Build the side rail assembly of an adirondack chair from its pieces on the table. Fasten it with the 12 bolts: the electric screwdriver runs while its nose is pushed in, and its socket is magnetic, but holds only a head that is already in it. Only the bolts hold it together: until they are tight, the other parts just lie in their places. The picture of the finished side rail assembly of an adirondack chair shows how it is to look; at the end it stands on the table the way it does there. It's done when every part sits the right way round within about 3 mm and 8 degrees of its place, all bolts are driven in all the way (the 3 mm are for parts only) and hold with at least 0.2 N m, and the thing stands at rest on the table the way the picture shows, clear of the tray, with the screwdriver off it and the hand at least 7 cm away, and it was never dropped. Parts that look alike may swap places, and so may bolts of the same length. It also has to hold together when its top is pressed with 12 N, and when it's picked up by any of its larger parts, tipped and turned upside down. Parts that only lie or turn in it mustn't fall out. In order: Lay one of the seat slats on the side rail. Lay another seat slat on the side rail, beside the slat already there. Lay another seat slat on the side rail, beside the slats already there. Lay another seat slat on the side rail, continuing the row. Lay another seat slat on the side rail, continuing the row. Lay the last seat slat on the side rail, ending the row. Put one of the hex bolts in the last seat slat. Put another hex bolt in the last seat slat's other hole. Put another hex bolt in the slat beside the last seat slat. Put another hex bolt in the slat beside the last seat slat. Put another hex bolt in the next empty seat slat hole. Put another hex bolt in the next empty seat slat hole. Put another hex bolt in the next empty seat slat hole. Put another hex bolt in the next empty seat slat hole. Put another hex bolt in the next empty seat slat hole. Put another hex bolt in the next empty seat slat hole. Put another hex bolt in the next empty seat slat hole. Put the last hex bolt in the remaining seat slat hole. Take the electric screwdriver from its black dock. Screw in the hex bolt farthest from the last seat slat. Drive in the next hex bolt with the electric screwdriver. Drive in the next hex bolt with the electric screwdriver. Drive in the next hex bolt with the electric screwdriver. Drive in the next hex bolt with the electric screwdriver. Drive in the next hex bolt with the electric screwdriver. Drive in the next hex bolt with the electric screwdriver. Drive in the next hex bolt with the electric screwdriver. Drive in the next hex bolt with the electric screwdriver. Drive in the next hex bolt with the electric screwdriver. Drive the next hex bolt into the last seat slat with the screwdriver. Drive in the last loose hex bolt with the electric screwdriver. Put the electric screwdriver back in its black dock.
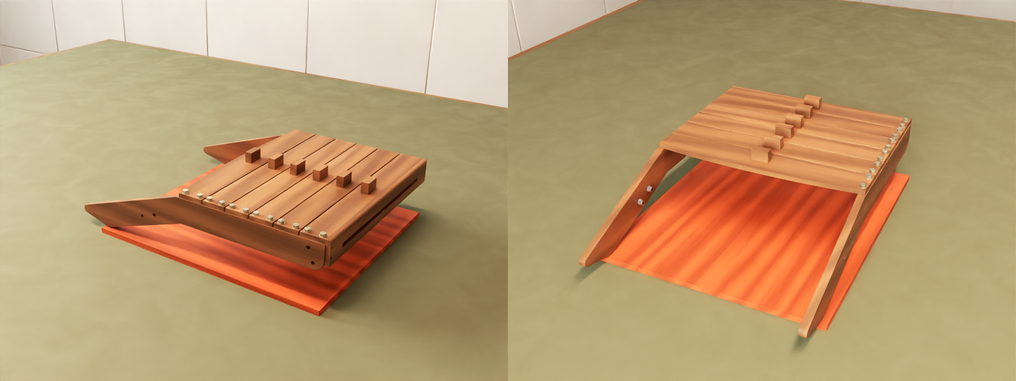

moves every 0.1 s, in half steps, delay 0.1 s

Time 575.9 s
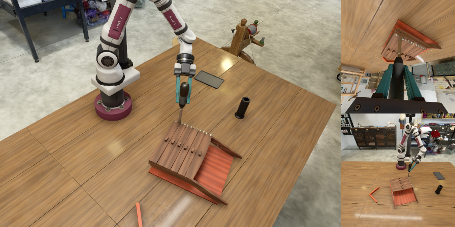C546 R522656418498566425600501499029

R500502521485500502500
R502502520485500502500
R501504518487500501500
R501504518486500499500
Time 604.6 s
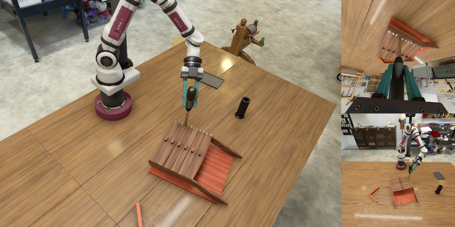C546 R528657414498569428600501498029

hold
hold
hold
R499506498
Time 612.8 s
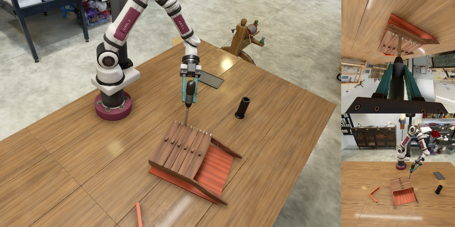C546 R528657421498552414600501498029

R501504518485500502500
R500504516486500499500
R499504514488500500500
R500502512489500501500
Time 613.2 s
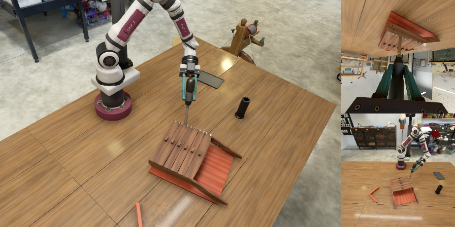C546 R528657425498540409600501498029

R500498509491500500500
R500494504
R499490498
R500484491503500501500
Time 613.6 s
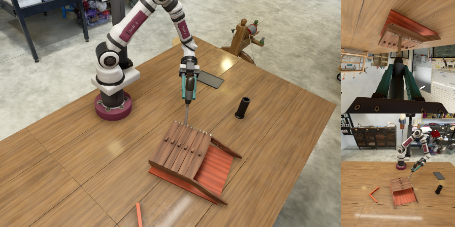C546 R528657427498534406600501498029

R501482486512500500500
R503484477520500498500
R505484465530500499500
R507482452541500500500
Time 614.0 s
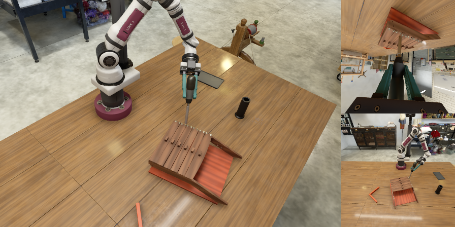C546 R528654423498542409600501498029

R508482454543500499500
R509486463536500498500
R508492477520500498500
R504496491506500499500
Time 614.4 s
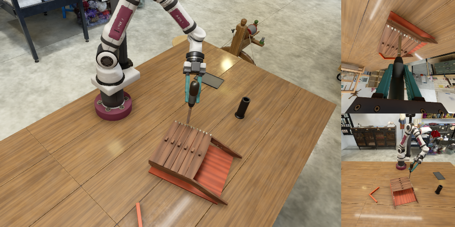C546 R530651414497567426600501498029

hold
hold
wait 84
R500500500
R498504501
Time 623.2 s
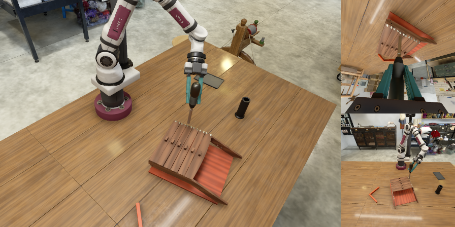C546 R530651413498569428600501498029

R499506503
R499508503
R499510503
R499510503
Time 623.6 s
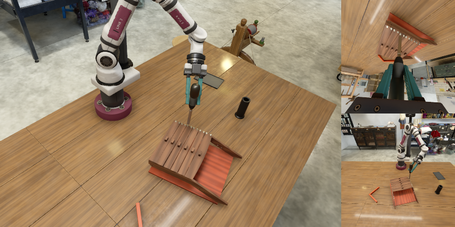C546 R530652413498569428600501498029

R501508502
R500506500
R500506500
hold
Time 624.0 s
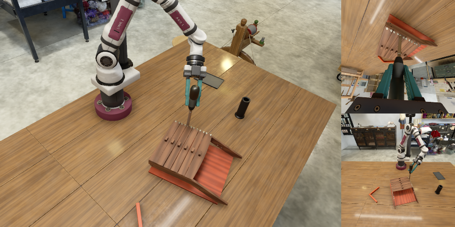C546 R530654413498569428600501498029

R502502499
R503500498
hold
R500500500
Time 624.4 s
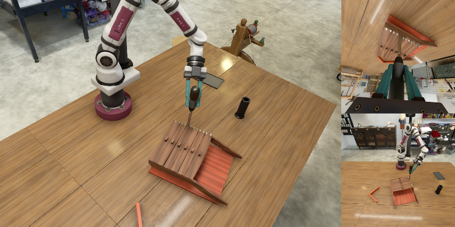C546 R531655413498569428600501498029

R500502500
R501504502
hold
R500504500
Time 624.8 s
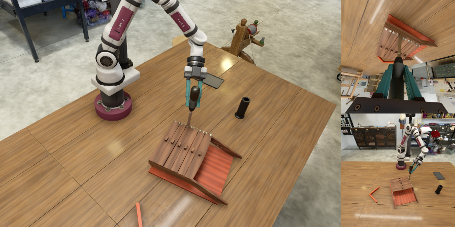C546 R531655413498569428600501498029

hold
R500506500
hold
hold
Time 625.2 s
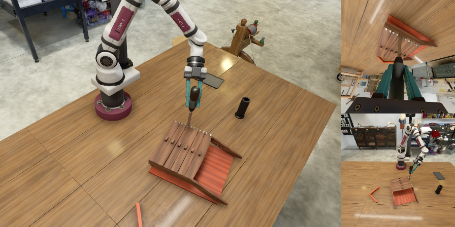C546 R531656413498569428600501498029

R499504498
R499506498
hold
hold
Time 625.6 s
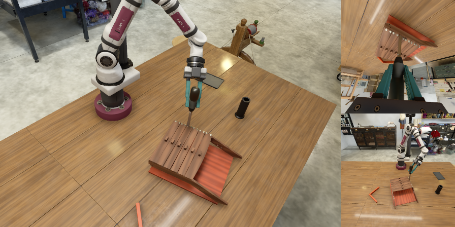C546 R531656413498569428600501498029

R500506500
hold
hold
R499506498
